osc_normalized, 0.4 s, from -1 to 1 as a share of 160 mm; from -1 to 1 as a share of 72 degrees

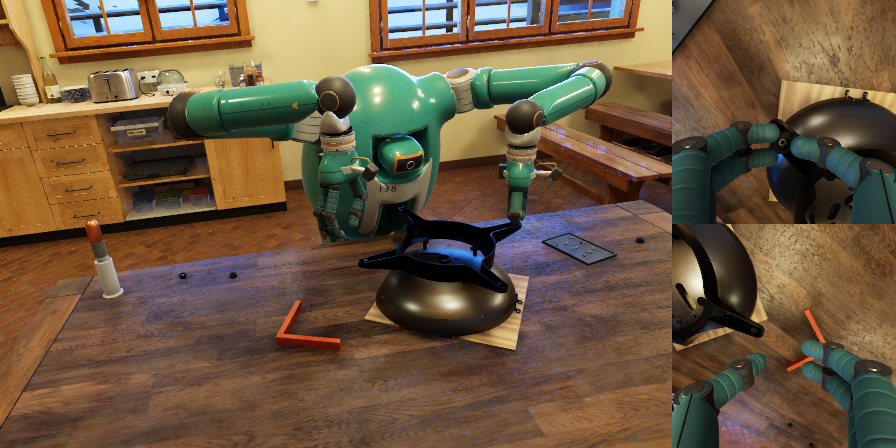R 442 -300 242, 0 0 -100, 42 -91 0, 33, tips 0 -26 145, 12 25 146, -12 25 146. L 441 115 145, 0 0 -100, 71 -71 0, 9, tips 0 14 130, 12 -12 130, -12 -12 130. Base. Camera 1197 -618 614, -85 34 -41, 40 91 -8

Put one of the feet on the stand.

[0.000, 0.000, 0.000, 0.000, 0.000, 0.000, 0.47, 0.000, 0.000, 0.000, 0.000, 0.000, 0.000, 0.000, 0.000, 0.000, 0.000, 0.000, 0.000, 0.000, 0.000, 0.000, 0.76, 0.000, 0.015, 0.001, 0.000, -0.014, 0.000, 0.000, -0.014, 0.000, 0.000, 0.000, 0.000]
